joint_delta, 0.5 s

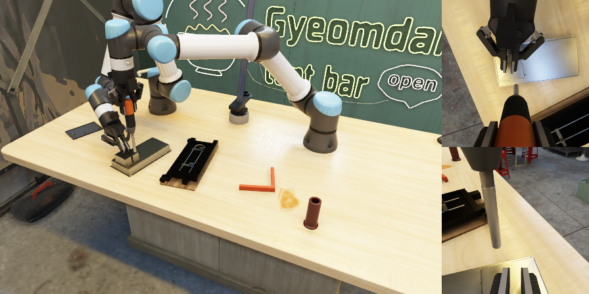R joints -23 17 139 161 33 95, 554 -267 92, 38 75 -54, 90 -44 1, 11. L joints 41 44 40 85 89 -69, 560 -205 278, 0 -3 -100, -94 34 -1, 35. Camera 1407 563 811, -76 -36 -54, -43 90 0

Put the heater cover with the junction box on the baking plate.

R661412364305856565569 L491323755574501491490
